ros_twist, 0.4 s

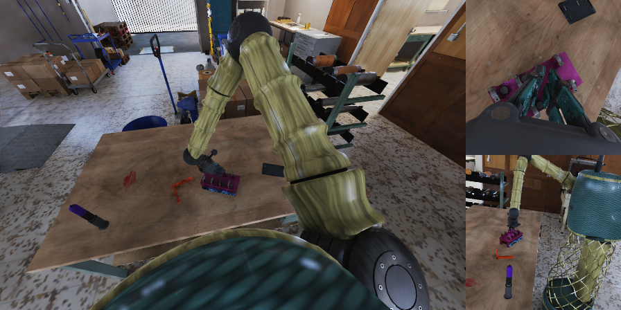R 635 -214 900, 2 -53 -85, -100 -8 3, 12. Base. Head -27 47. Camera 121 -36 1613, 61 -31 -73, -45 -89 0

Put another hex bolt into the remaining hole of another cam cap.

twist: {linear: {x: -0.023, y: -0.153, z: 0.062}, angular: {x: 0.08, y: 0.60, z: 0.12}}
gripper: {position: 0.012}
cmd_vel: {linear: {x: 0.000, y: 0.000}, angular: {z: 0.000}}
head: {pan: 0.00, tilt: 0.00}
